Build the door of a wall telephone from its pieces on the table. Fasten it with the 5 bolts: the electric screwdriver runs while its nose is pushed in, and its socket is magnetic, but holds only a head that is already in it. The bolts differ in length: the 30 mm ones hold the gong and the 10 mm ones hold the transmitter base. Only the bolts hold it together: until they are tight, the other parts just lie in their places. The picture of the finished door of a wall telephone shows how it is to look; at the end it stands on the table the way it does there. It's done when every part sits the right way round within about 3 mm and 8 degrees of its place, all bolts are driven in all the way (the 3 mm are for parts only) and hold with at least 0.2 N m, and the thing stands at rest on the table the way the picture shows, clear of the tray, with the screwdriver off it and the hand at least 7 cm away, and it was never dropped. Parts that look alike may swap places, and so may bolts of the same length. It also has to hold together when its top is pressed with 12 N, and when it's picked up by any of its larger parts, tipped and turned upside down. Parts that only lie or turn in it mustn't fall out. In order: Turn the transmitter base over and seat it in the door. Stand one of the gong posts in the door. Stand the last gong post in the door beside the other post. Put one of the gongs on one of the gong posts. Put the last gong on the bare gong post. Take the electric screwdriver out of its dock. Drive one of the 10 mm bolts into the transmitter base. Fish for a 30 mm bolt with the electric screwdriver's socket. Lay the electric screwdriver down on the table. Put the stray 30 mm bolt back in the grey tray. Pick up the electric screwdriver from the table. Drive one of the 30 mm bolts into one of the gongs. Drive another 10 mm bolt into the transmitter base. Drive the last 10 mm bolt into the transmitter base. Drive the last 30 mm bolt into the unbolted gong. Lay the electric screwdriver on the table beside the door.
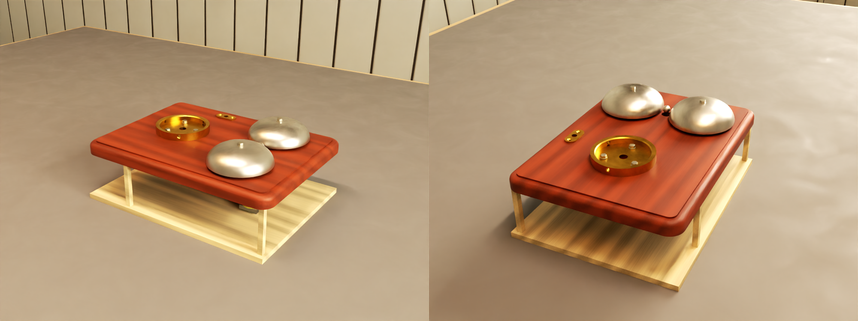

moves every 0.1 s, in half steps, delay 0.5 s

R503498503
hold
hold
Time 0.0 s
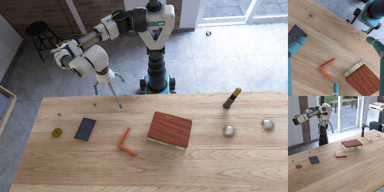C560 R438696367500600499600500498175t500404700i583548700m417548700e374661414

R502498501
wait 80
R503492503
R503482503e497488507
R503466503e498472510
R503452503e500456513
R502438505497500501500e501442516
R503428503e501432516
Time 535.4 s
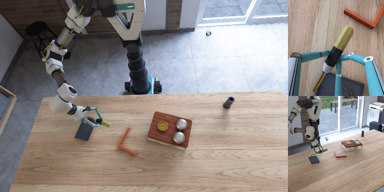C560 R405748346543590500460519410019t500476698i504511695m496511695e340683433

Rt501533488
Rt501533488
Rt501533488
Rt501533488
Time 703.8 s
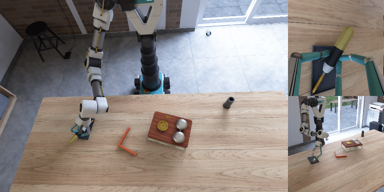C560 R373750331448584486426464557019t500477698i504512695m496512695e399703431

hold
hold
hold
hold
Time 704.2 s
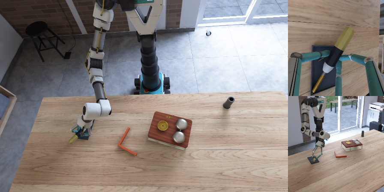C560 R373750331444582489429459557019t500477698i504512695m496512695e401703429

hold
R503494503
R503492503
R501488503
R500484500498500499500
R496482498495498496500
R491478496492496490500
R484478497487494485500
R480476495484492482500
R478476494482492481500
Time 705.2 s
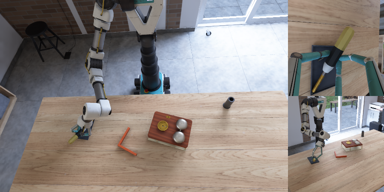C560 R374750331444582489429459557019t500477698i504512695m496512695e401702429

R478476494482492481500
R480478495484492482500
R484480497487494485500
R492486498491496491500
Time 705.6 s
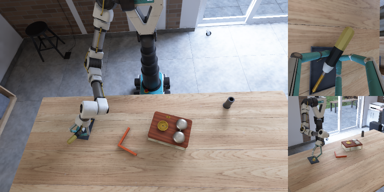C560 R372748330448584485426464557019t500477698i504512695m496512695e399702430

hold
hold
hold
R501494503
